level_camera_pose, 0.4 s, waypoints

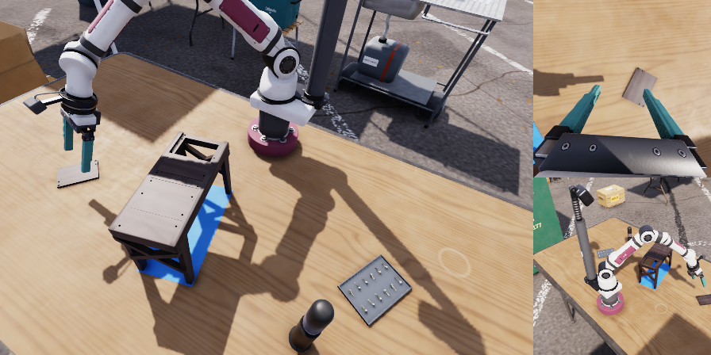R -441 505 476, -35 91 -22, -72 -11 69, 80. Camera 619, 5 76 65, 100 -7 0
R390626369465591478428489569080

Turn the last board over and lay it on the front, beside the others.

R377640379459589482456498590080
